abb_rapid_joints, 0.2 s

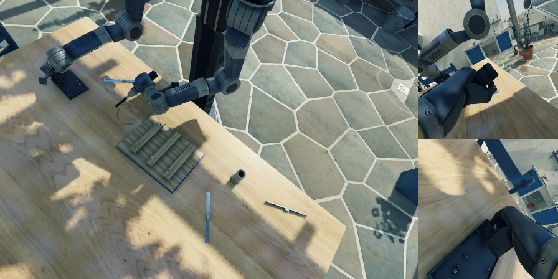R joints 19 23 -11 59 -33 -72 68, 498 -408 5, -12 -4 -99, 31 -95 0, 0, tips 18 40 106, 19 53 108, 7 44 66, -10 40 59, -21 40 54. L joints 15 2 -41 79 67 -82 -81, 247 -87 63, -34 -39 -86, 10 89 -44, 0, tips 36 -63 103, 20 -36 70, 5 -34 70, -9 -30 66, -22 -29 64. Torso joints 659. Base. Camera 665 458 907, -42 -15 -89, -63 76 17
T_ROB_R: MoveAbsJ [18.9,23.5,-10.6,58.7,-33.4,-72.2,68.5], vmax, fine, tool0;
T_ROB_R: g_MoveTo 0.0;
T_ROB_R: Set_thumb [17.7,39.7,106.1];
T_ROB_R: Set_index [19.0,52.7,107.6];
T_ROB_R: Set_middle [6.8,44.1,66.0];
T_ROB_R: Set_ring [-10.1,40.4,59.4];
T_ROB_R: Set_little [-21.1,39.6,53.7];
T_ROB_L: MoveAbsJ [15.1,1.8,-41.0,78.6,67.4,-82.1,-80.5], vmax, fine, tool0;
T_ROB_L: g_MoveTo 0.0;
T_ROB_L: Set_thumb [36.0,-63.3,102.9];
T_ROB_L: Set_index [20.0,-35.7,70.3];
T_ROB_L: Set_middle [5.5,-34.0,70.3];
T_ROB_L: Set_ring [-8.9,-30.2,65.6];
T_ROB_L: Set_little [-21.5,-29.1,64.4];
Set_torso [659.2];
Set_base [0.0,0.0,0.0];

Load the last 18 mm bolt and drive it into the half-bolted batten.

T_ROB_R: MoveAbsJ [19.0,23.4,-10.4,60.4,-33.1,-73.5,67.4], vmax, fine, tool0;
T_ROB_R: Set_thumb [17.8,41.5,104.8];
T_ROB_R: Set_index [19.1,49.9,106.0];
T_ROB_R: Set_middle [6.7,44.1,65.8];
T_ROB_R: Set_ring [-10.4,40.9,59.3];
T_ROB_R: Set_little [-20.6,39.8,53.5];
T_ROB_L: MoveAbsJ [15.2,1.7,-40.9,79.1,67.0,-82.1,-80.5], vmax, fine, tool0;
T_ROB_L: Set_thumb [34.7,-65.5,101.9];
T_ROB_L: Set_index [21.5,-43.7,56.3];
T_ROB_L: Set_middle [4.6,-44.0,59.3];
T_ROB_L: Set_ring [-9.9,-41.2,54.6];
T_ROB_L: Set_little [-22.3,-41.0,46.4];
Set_base [0.0,0.1,0.0];
